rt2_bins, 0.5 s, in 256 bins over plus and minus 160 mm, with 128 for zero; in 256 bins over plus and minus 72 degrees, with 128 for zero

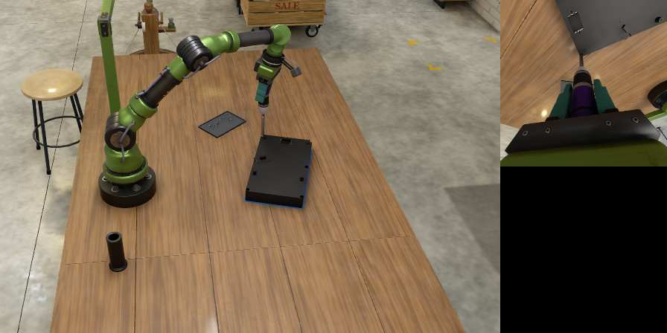R 439 198 956, -17 9 -98, -50 -87 1, 39. Camera 143 -1389 1902, 13 78 -61, 99 -14 3

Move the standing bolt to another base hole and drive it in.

0 128 128 126 128 128 128 254
